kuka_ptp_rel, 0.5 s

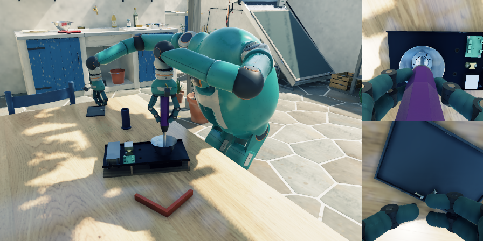R joints 68 82 -61 80 96 -79 91, 482 -466 33, -11 6 -99, 20 -98 -8, 7, tips 0 -13 129, 12 11 131, -12 11 131. L joints 90 65 -53 116 -88 101 47, 444 182 188, 2 1 -100, 92 -40 1, 23, tips 0 20 145, 12 -20 146, -12 -19 146. Torso joints 429. Base. Camera 892 1031 590, -48 -78 -39, -86 52 1

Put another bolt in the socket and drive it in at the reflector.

R: PTP_REL {A1 -0.67, A2 0.32, A3 0.46, A4 0.53, A5 -0.40, A6 0.33, A7 33.47}
R: GRIP(7.2)
L: GRIP(7.6)
